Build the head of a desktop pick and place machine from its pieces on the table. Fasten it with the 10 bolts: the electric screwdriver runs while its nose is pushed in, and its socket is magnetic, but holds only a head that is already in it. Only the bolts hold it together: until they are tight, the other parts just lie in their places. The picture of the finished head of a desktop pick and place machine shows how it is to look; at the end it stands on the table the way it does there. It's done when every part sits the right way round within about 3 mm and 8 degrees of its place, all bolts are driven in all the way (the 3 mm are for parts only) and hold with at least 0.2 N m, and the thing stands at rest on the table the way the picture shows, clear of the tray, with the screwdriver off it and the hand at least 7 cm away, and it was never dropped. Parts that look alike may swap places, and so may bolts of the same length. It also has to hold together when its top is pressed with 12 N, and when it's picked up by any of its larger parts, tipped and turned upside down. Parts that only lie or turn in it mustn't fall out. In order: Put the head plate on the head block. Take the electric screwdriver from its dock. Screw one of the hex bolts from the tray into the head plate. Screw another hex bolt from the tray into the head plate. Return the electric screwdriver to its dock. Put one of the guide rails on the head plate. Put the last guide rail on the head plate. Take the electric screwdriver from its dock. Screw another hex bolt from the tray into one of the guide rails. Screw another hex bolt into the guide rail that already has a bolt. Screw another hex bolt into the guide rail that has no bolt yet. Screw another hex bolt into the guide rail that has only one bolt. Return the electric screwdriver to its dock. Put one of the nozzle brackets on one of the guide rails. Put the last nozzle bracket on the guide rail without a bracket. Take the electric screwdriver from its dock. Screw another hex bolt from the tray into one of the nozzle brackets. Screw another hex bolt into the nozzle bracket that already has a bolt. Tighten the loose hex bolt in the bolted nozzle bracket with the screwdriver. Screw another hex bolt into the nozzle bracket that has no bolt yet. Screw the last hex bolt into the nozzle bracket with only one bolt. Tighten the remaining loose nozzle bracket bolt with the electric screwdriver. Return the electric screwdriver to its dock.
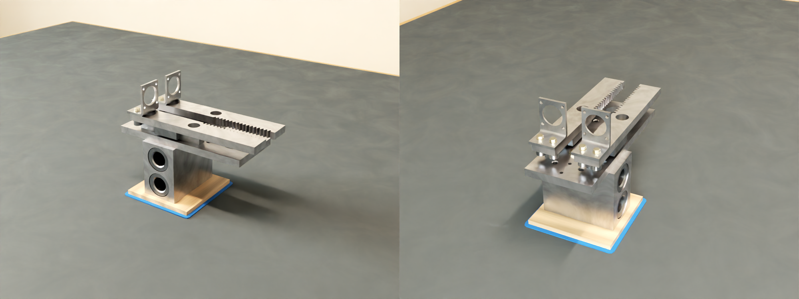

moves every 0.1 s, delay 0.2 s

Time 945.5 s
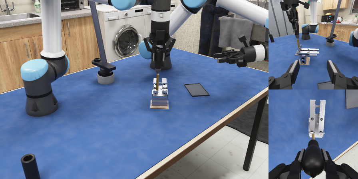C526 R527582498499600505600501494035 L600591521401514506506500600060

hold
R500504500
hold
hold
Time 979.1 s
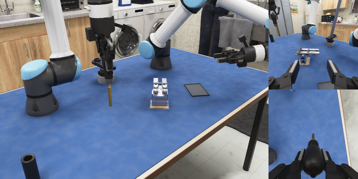C526 R474569438504600502538501407035 L600591521401514506506500600060

R469500469499517501500
R469500468499517501500
R469500469499516500500
R469500469499517500500
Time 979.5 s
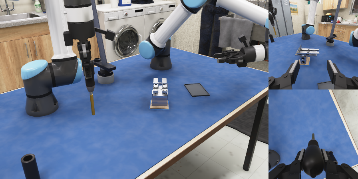C526 R461569424504600501513501401035 L600591521401514506506500600060

R470500470500517501500
R469500469500517501500
R469500469499516501500
R469501469499516501500
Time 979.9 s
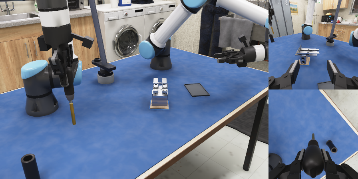C526 R447570411504600500487501401035 L600591521401514506506500600060

R469500468499517500500
R469500468500517500500
R469500469500516501500
R471502471500515501500
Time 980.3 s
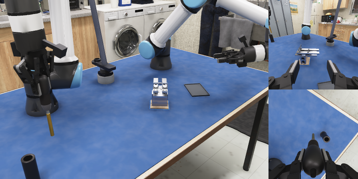C526 R433570397504600499463500407035 L600591521401514506506500600060

R477504477499512500500
R484507484499509500500
R491509492
R497510497
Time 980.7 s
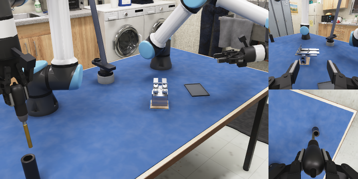C526 R423572387503600498446500416035 L600591521401514506506500600060

R500507499
R501505500
R501502501500501500500
hold
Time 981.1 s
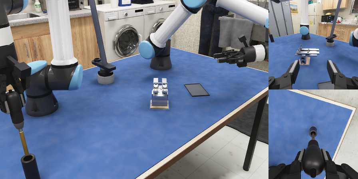C526 R422576386503600498445500416035 L600591521401514506506500600060

hold
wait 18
R500502499
R500506499
R500511500
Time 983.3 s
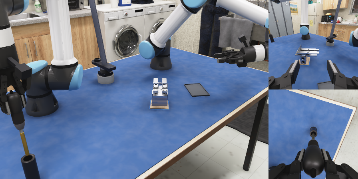C526 R422576386503600498444500417035 L600591521401514506506500600060

R500516500
R500523500
R500528500
R500533500
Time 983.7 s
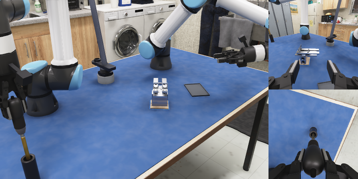C526 R422582386503600498444500417035 L600591521401514506506500600060

R500533500499500500500
R500530501
R500525501
R500518500
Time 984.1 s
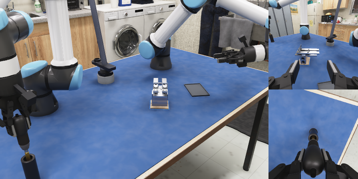C526 R422597386503600498444500417035 L600591521401514506506500600060

R500512500
R500506500
R501502500
hold
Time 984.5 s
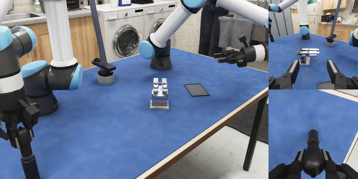C526 R422604386503600498444500417035 L600591521401514506506500600060

hold
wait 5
R501501499500500499520
hold
hold
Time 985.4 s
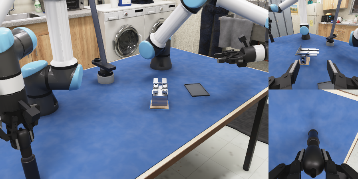C526 R422604386502600498444499417035 L600591521401514506506500600060

hold
hold
hold
hold
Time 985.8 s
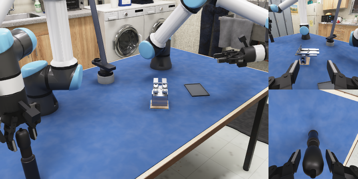C526 R422605386503600498444500417055 L600591521401514506506500600060

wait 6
R500497500
R500493501
R499486501
R499480500500500500530
R499474500
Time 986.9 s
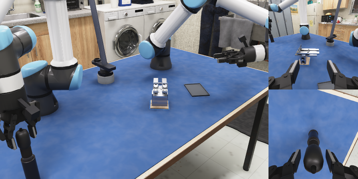C526 R422601386503600497444500417055 L600591521401514506506500600060

R499470501
R499471501
R499474500
R500482500
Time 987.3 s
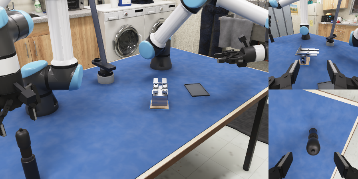C526 R422589386503600497444499417085 L600591521401514506506500600060

R500489500
R500495500
hold
R500500500
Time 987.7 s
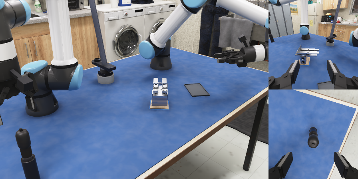C526 R421583386503600497444500417085 L600591521401514506506500600060

hold
hold
hold
hold
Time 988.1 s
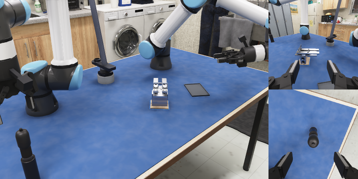C526 R421583386503600497444500417085 L600591521401514506506500600060

hold
hold
hold
hold
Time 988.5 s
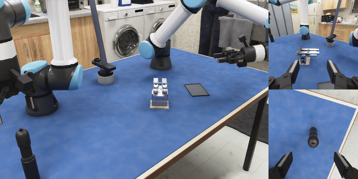C526 R421583386503600497444500417085 L600591521401514506506500600060

done
